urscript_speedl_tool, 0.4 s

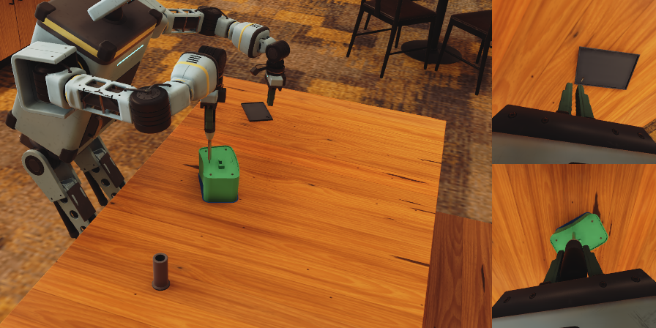R -56 918 1624, 1 100 1, 10 -1 100, 34. L 156 1076 2084, -6 100 -1, -13 0 99, 9. Base. Camera 1923, 3 55 84, 100 -6 0

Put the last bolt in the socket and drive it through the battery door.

speedl(in_tool([0.000, 0.000, 0.000, 0.00, 0.00, 0.00]), a=5) # right
rq_move(255) # right
speedl(in_tool([-0.034, 0.051, 0.089, -0.02, -0.11, 0.18]), a=5) # left
rq_move(233) # left
set_base([0.000, 0.000, 0.000])
